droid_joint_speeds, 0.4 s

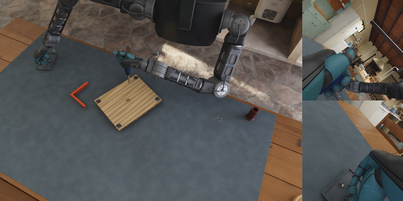R joints 4 104 -72 75 35 -6 112, 238 -858 24, 1 -3 -100, 48 -87 4, 0, tips 18 38 106, 20 51 108, 6 44 67, -10 42 60. L joints 33 3 -62 110 73 -32 57, 268 -283 338, -67 -74 3, -74 67 -4, 0, tips 54 -100 78, 22 -39 75, 5 -39 76, -11 -36 74. Torso joints 317. Base. Camera 1037 94 1172, -52 -15 -84, -27 96 0

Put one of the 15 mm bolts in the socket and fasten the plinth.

[0.11, 0.09, -0.08, 0.15, -0.27, 0.41, -0.25, 1.00, 0.000, 0.000, 0.000, 0.000, 0.000, 0.000, 0.000, 0.000, 0.000, 0.000, 0.000, 0.000, 0.00, 0.00, 0.00, 0.00, 0.00, 0.00, 0.00, 1.00, 0.000, 0.000, 0.000, 0.000, 0.000, 0.000, 0.000, 0.000, 0.000, 0.000, 0.000, 0.000, 0.000, 0.000, 0.000, 0.000]
